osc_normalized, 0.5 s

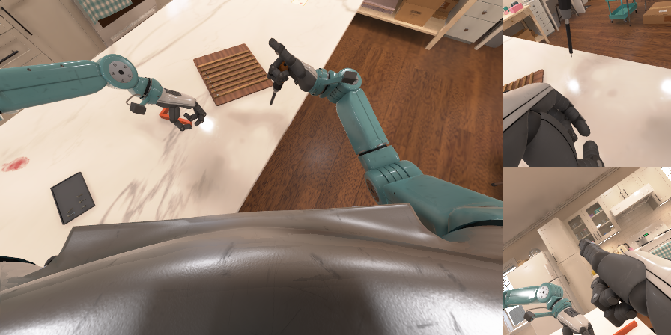R 483 -57 246, -46 88 -7, 82 46 34, 0, tips 66 94 79, 22 38 60, 5 35 56. L 473 161 93, -30 -7 -95, -52 85 10, 2, tips 18 -34 106, 18 -60 108, 7 -43 74. Base. Head -4 68. Camera 135 -4 551, 37 -3 -93, -7 -100 0

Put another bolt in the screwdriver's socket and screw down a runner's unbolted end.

[0.543, -0.268, 0.075, 0.022, 0.423, -0.272, 1.00, 0.000, 0.000, 0.000, 0.000, 0.000, 0.000, 0.000, 0.000, 0.000, 0.000, 0.000, 0.000, 0.000, 0.000, 0.000, 0.96, 0.000, 0.000, 0.000, 0.000, 0.000, 0.000, 0.000, 0.000, 0.000, 0.000, 0.000, 0.000, 0.000, 0.000]
